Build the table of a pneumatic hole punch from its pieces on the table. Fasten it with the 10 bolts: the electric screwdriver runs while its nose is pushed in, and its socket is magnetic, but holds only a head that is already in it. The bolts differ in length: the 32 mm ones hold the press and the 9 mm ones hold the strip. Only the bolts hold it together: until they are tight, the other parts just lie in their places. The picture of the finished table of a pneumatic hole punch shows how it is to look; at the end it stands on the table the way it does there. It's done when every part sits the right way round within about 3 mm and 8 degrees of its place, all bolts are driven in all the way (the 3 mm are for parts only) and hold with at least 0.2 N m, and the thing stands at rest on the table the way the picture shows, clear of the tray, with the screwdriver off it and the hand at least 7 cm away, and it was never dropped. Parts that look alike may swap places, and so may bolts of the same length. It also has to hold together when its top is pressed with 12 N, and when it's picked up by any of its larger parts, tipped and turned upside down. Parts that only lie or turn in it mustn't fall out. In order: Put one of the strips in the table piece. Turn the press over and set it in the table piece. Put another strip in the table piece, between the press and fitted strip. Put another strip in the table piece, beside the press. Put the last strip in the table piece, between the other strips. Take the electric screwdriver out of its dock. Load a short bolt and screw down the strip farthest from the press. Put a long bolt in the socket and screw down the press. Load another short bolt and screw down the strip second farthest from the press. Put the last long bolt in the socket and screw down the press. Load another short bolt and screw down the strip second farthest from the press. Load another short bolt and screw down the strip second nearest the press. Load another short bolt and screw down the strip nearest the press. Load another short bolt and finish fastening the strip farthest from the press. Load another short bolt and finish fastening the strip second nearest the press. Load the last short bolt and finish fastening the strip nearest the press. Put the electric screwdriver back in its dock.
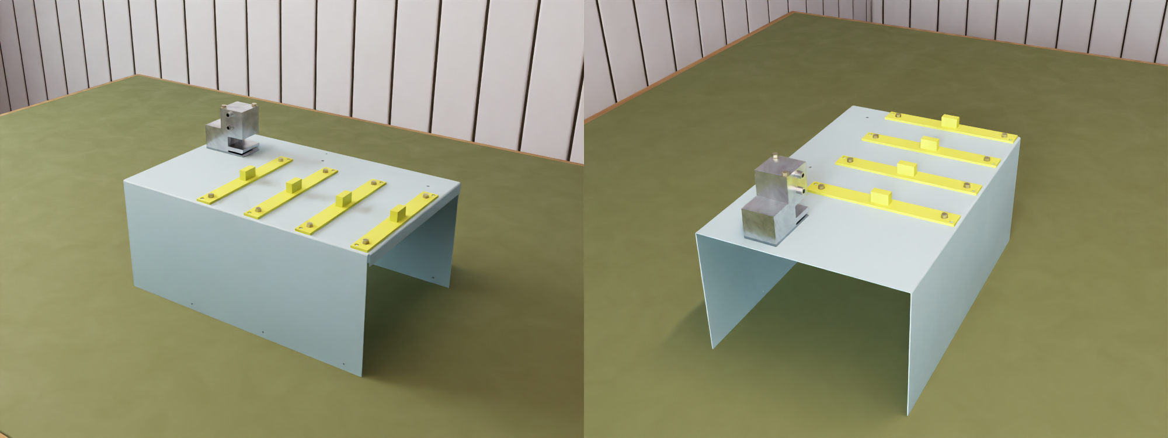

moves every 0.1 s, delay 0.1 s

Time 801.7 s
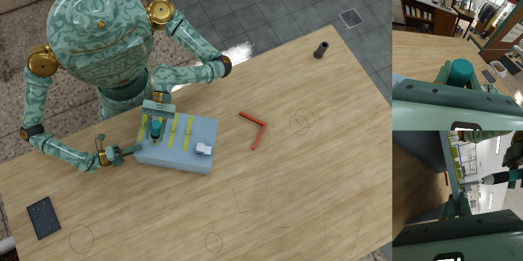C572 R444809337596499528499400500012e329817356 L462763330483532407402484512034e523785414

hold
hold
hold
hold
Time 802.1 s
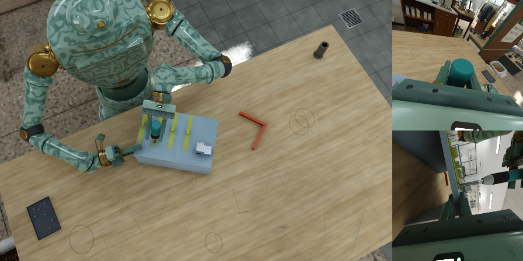C572 R444809337596499528499400500012e329817356 L462763330483532407402484512034e523785414

L505500500
L506500499499500502500
L508500499499500503500
L509500499499500504500
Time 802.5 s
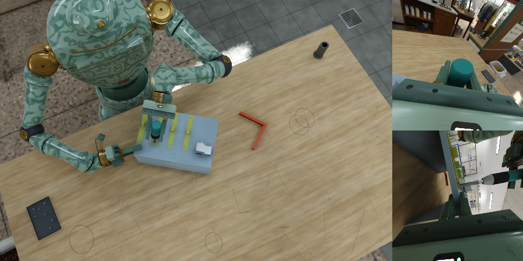C572 R444809337596499528499400500012e329817356 L462763330482532407402483513034e523785414

L510501500500499505500
L510501500
L510501499500499504500
hold
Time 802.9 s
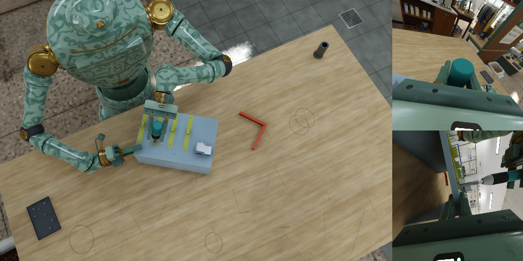C572 R444809337596499528499400500012e329817356 L463763330482531407403480512034e524786415

L509501500500500503500
hold
hold
hold
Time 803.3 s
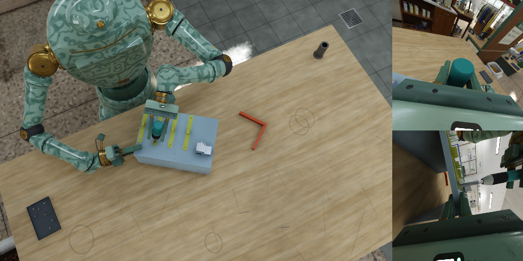C572 R444809337596499528499400500012e329817356 L463763330481531407403479513034e524786416

hold
hold
hold
hold
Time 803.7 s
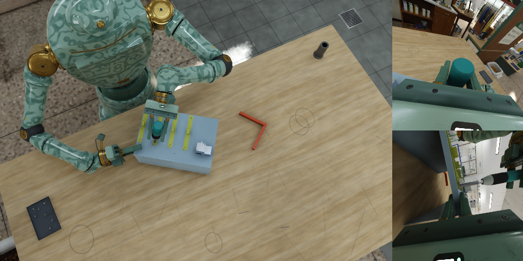C572 R444809337596499528499400501012e329817356 L463763330481532407403479513034e524786416

hold
hold
hold
L510502498500500503500
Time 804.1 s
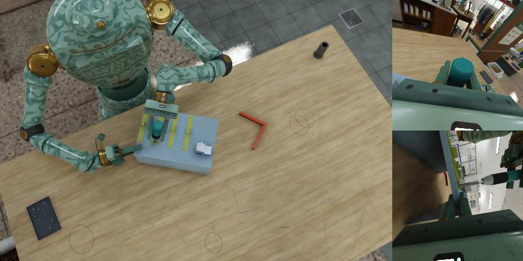C572 R444809337596499528499400501012e329817356 L463763330481531407403479513034e524787416

L511502498500499504500
L512502498501499504500
L512503497501500504500
L513503496502500505500
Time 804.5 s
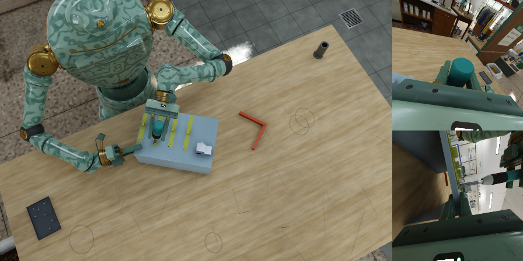C572 R444809337596499528499400501012e329817356 L464763331481530407403477513034e524787417

L514503497501499504500
R500506500
hold
L511503497501500503500
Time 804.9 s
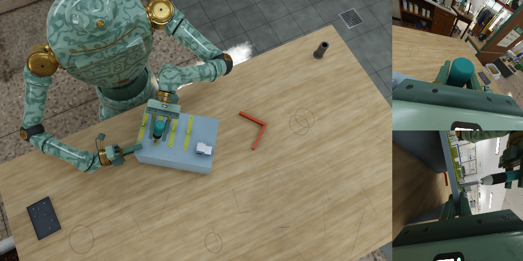C572 R444809337596499528499400501012e329817356 L465763331480530407404475512035e525788418

hold
hold
hold
hold
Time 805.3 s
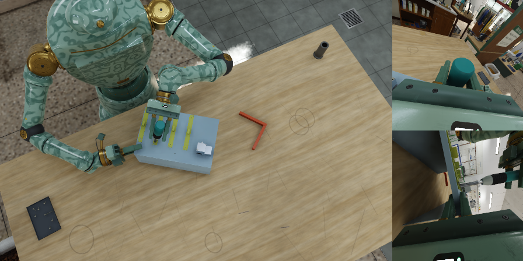C572 R444809337596499528499400501012e329817356 L465763331480530407404474513035e525788418

hold
hold
hold
hold
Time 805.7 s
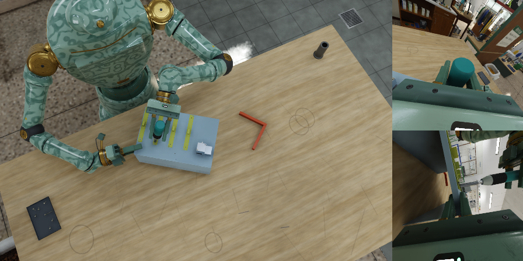C572 R444809337596499528499400501012e329817356 L465763331479530407404474513035e525788418

hold
hold
L512504496501499503500
L514503495501499504500
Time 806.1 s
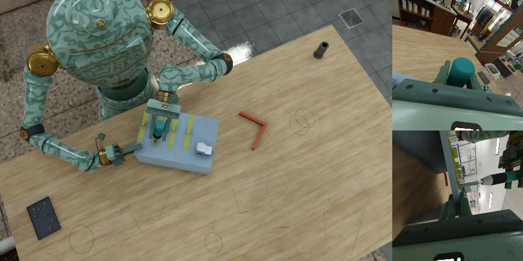C572 R444809337596499528499400501012e329817356 L465763331480530407404474512035e525788418

L514504495501499505500
L515504496
L516505496502500505500
L517505495502500505500
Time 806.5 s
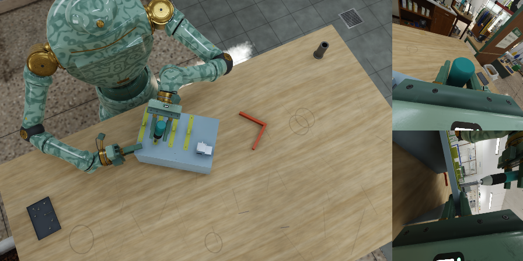C572 R445809337596499528499400501012e329817356 L466763331479530407405471512035e525788419

L515505495
L513505495501499503500
hold
hold
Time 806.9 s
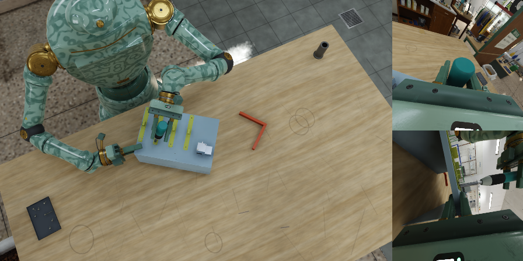C572 R445809337596499528499400501012e329817356 L466763330478530407406469513035e525789419

hold
hold
hold
L513505496
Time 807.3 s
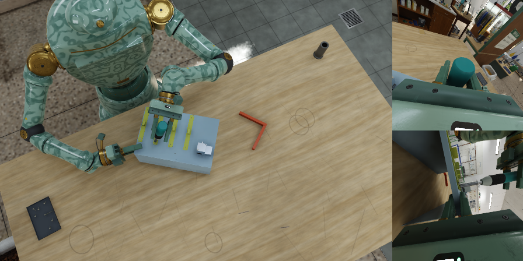C572 R444809337596499528499400501012e329817356 L466763330478529407406469513035e525789419

hold
hold
L508501499
hold
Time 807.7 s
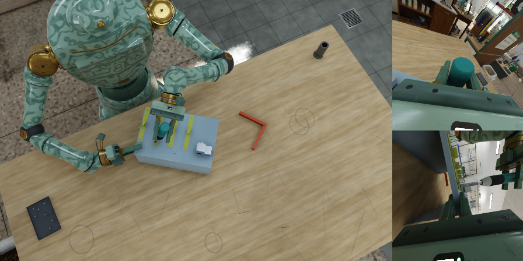C572 R444809337596499529499400500012e329817356 L468764330478530407406468512035e526789420

L507502499
L507501499
hold
hold
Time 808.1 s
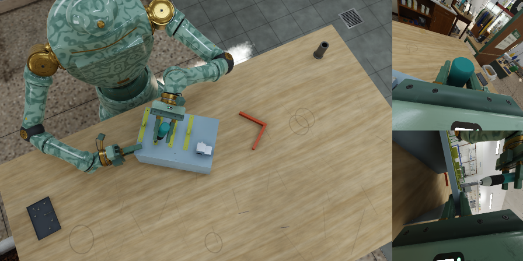C572 R444809337596499529499400501012e329817356 L468764330478530407406468512034e526789420

hold
hold
hold
hold
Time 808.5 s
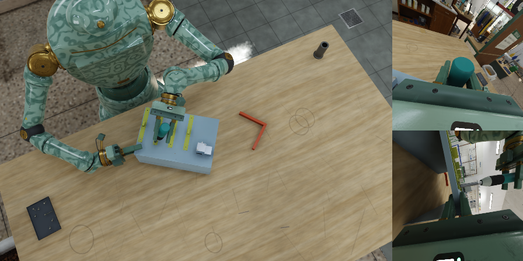C572 R444809337596499529499400501012e329817356 L468764329478530407406468512034e526789420

hold
hold
hold
hold
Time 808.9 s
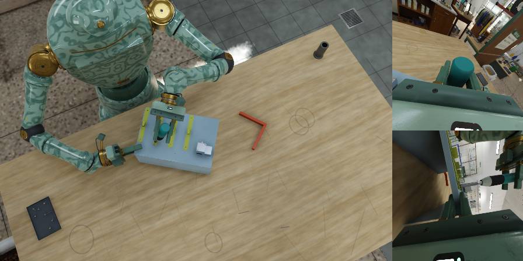C572 R444809337596499529499400501012e329817356 L468764329478529407406468512034e526789420

hold
hold
hold
hold
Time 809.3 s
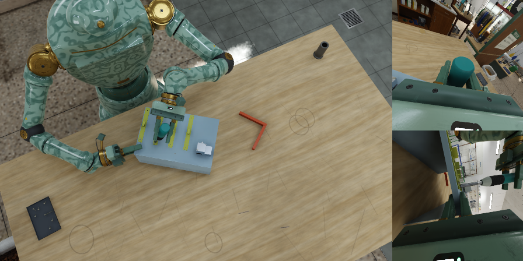C572 R444809337596499529499400501012e329817356 L468764330478530407406468512034e526789420

hold
hold
hold
hold
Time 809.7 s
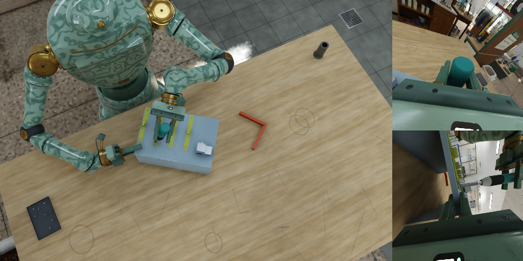C572 R444809337596499529499400501012e329817356 L468764330478530407406468512034e526790420

hold
hold
hold
hold
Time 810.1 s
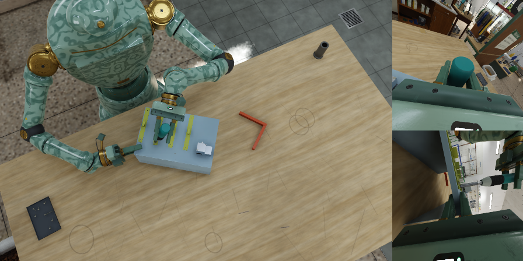C572 R444809337596499529499400501012e329817356 L468764329478530407406468512034e526789420

L505501500
hold
hold
hold
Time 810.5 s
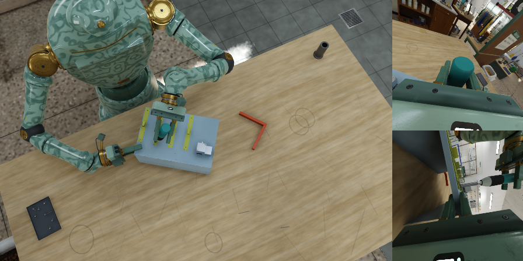C572 R444809337596499529499400500012e329817356 L469765329478530407406468512034e526789420

hold
hold
hold
hold
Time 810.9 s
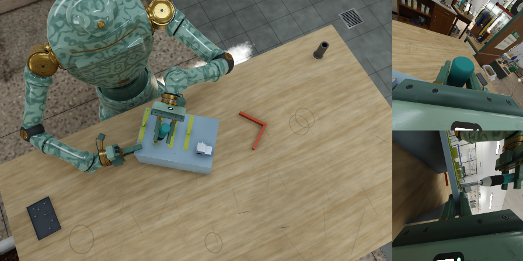C572 R444809337596499529499400501012e329817356 L469765329478530407406467512034e526790420

hold
hold
hold
hold
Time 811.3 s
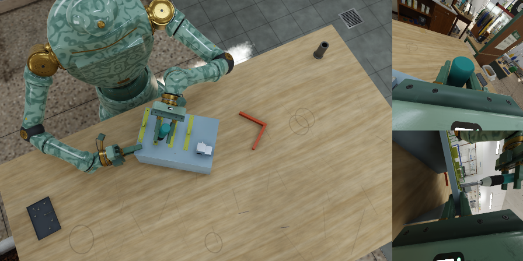C572 R444809337596499528499400500012e329817356 L469765329478530407406468512034e526790420

hold
hold
hold
L504500501
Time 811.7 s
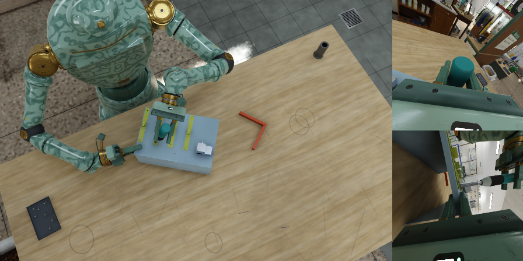C572 R444809337596499528499400500012e329817356 L469765329478530407406467512034e526790420

hold
hold
hold
L504500500
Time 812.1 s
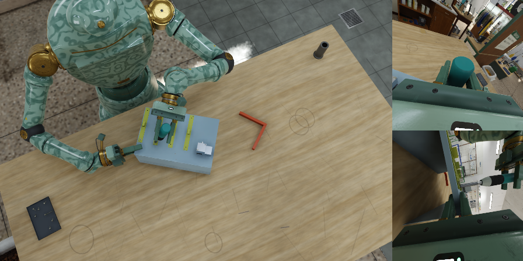C572 R444809337596499528499400500012e329817356 L469765329478529407406467512034e526790420

L505500500501500501500
L507500500501499502500
L507501500501499502500
L508501500501500503500
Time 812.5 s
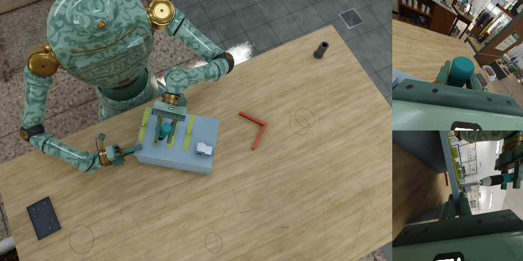C572 R444809337596500528499400500012e329817356 L469765329478529407407466511034e526790421

L508501499501500503500
L508501499
hold
hold
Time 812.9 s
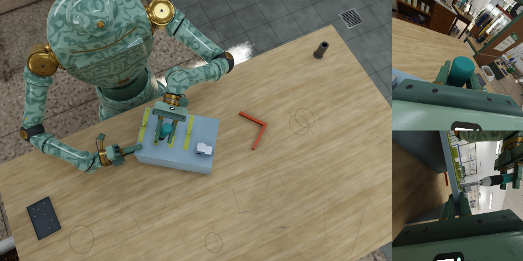C572 R444809337596499528499400501012e329817356 L470765330477529407407464512034e526790421

hold
L508502499
L508501499
hold
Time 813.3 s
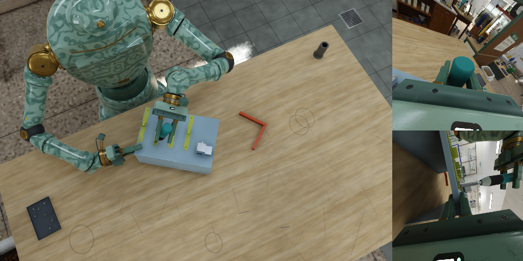C572 R444809337596499528499400500012e329817356 L470765330477529407407464512034e526790421

hold
hold
hold
hold
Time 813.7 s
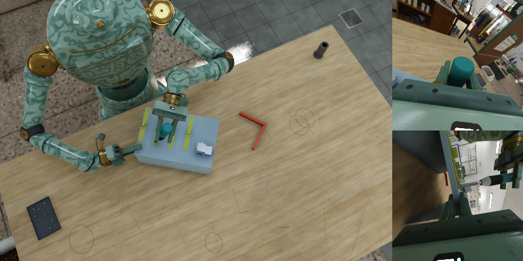C572 R444809337596499528499400501012e329817356 L470765330477529407407465512034e526790421

L507502498
L507501498
hold
hold
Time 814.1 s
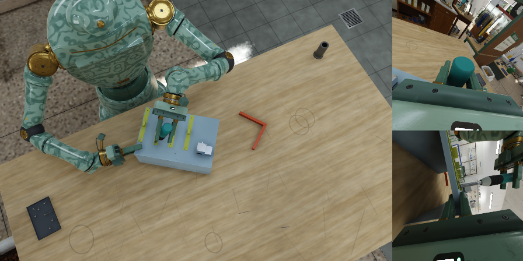C572 R444809337596499528499400501012e329817356 L470765330477529407407464511034e526790421

L508501498
L509502498501499503500
L510503497501499503500
L510504497501500503500
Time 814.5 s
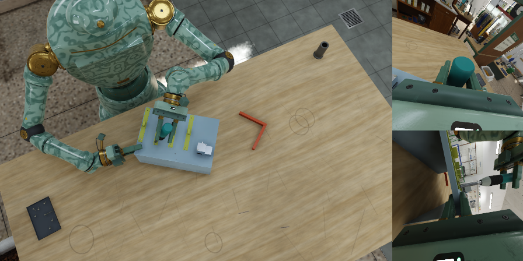C572 R444809337596499528499400501012e329817356 L470765330477529407408464512034e526791422

L512504496501499504500
L512505496501499504500
L513505496
hold
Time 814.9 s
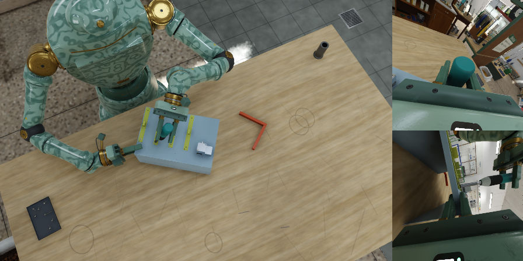C572 R445809337596499528499400501012e329817356 L470765330476529407409461512035e526791422

hold
L511505495501500502500
hold
hold
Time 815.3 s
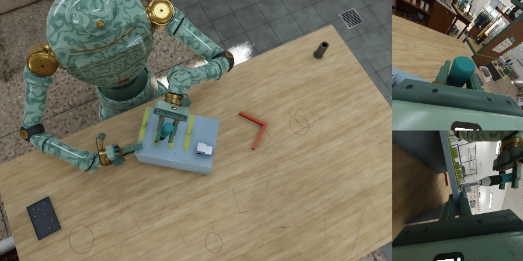C572 R445809337596499528499400501012e329817356 L471765330476529407409461512035e527791422

hold
hold
hold
hold
hold
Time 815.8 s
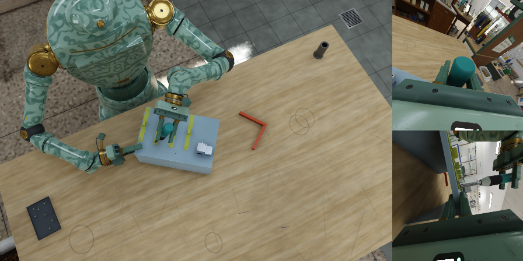C572 R445809337596499528499400501012e329817356 L471765330476528407409460512035e527791423

hold
hold
L513506496501499502500
L514507496502499503500
L515507495502500503500
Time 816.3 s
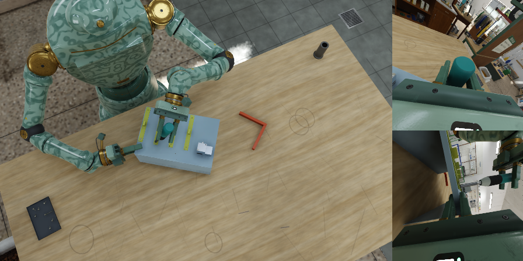C572 R445809337596499528499400501012e329817356 L471765330476528407409460511035e527791423

L516508495502500504500
L517508495
L517508495502499504500
hold
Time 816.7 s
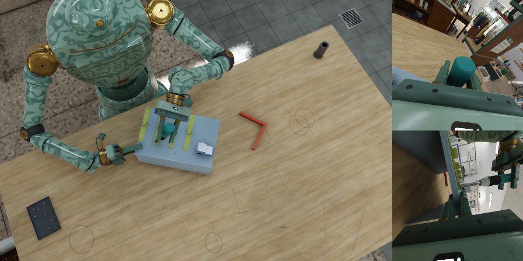C572 R445809338596499528499400501012e329817356 L471765330474528408410457512035e527792423

hold
hold
hold
hold
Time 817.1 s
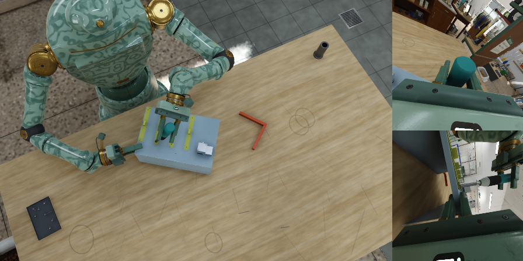C572 R445809338596499528499400501012e329817356 L471765330474528408411456512035e527792424

hold
hold
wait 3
L515509495
L516508495501499502500
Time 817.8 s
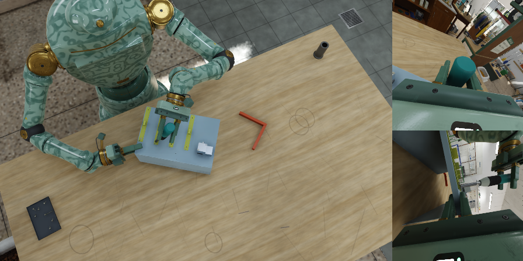C572 R445809338596499528499400501012e329817356 L472765330474528408411457511035e527792424

L516508495
hold
hold
L515508495
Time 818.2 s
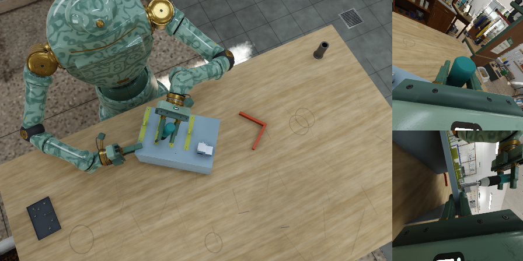C572 R445809338596499528499400501012e329817356 L472765330475528407411457511035e527792424

L514508495501499500500
L512507496501499499500
L509505496501500498500
L507505496500500497500
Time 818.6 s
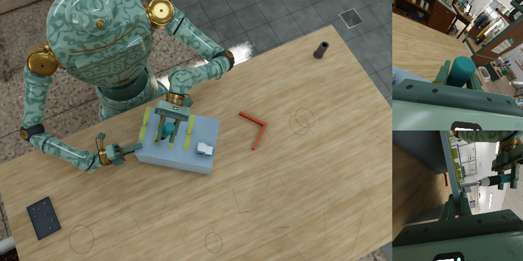C572 R444809338596499529499400501012e329817356 L471765330476529407409459511035e527791423

L506503496501499498500
L505502496501500498500
L505502497500500499500
hold
